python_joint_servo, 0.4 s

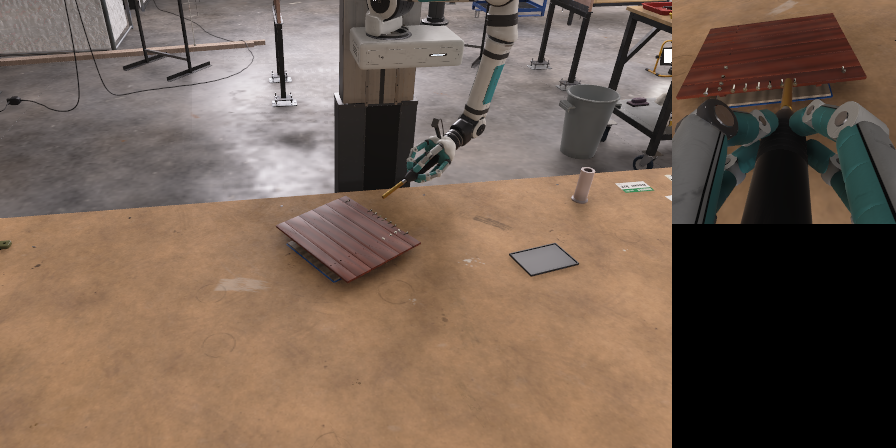R joints -45 71 119 -80 68 -19, 405 24 114, 49 -80 -34, -57 0 -82, 27, tips 0 -21 147, 19 -6 146, 12 17 146, -13 18 147, -21 -7 147. Torso joints 822. Base. Camera 1743 -397 864, -82 11 -56, 14 99 0
arm.servo_j([-0.793, 1.245, 2.070, -1.404, 1.191, -0.324])
arm.gripper.move(0.027)
arm.move_thumb(0.000, -0.021, 0.147)
arm.move_index(0.019, -0.006, 0.146)
arm.move_middle(0.012, 0.017, 0.146)
arm.move_ring(-0.013, 0.018, 0.147)
arm.move_little(-0.021, -0.007, 0.147)
torso.move(0.822)
base.move(0.000, 0.000, 0.000)

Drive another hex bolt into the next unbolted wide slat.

arm.servo_j([-0.900, 1.415, 1.924, -1.280, 1.301, -0.940])
arm.gripper.move(0.012)
arm.move_thumb(-0.001, 0.005, 0.130)
arm.move_index(-0.011, 0.001, 0.125)
arm.move_middle(-0.007, -0.010, 0.123)
arm.move_ring(0.004, -0.014, 0.122)
arm.move_little(0.013, 0.007, 0.121)
